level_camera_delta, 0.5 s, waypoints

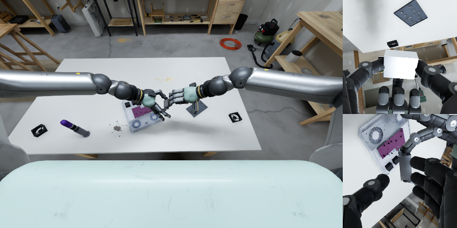R 18 495 361, -73 67 17, -69 -70 -19, 28, tips 0 -23 145, 23 22 147, 0 22 147, -23 25 147. L -33 516 363, 73 66 19, -2 -26 97, 36, tips 0 29 144, 23 -86 142, 0 -26 146, -23 -78 145. Base. Head 0 60. Camera 765, 0 87 50, 100 0 0

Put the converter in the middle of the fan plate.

R586476490496499483501t500500500i500500500m500500500r500497499 L436533502517532541485t500491498i500498499m500511497r500500500 B500500500
